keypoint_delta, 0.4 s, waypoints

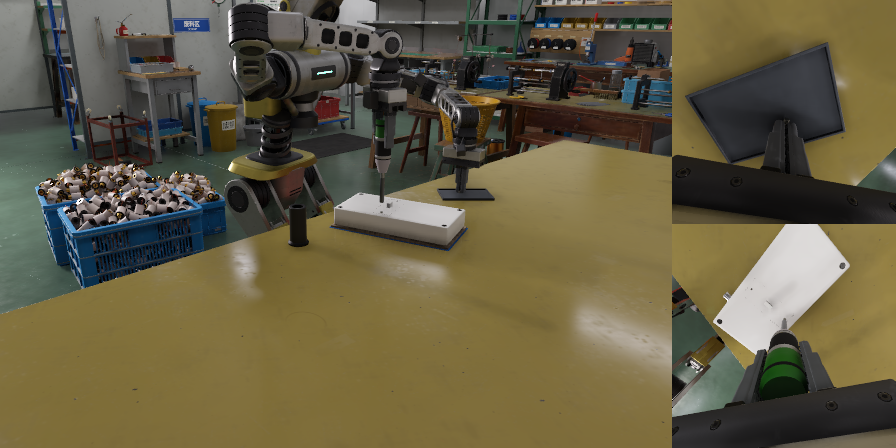R 108 266 1218, 2 100 0, 46 -1 -89, 36. L 368 475 1527, 0 100 0, -84 0 54, 2. Base. Camera 490, 0 36 93, 100 0 0

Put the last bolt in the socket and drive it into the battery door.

R504469503505499491495500508 L503477502494500493487500497 B500500500
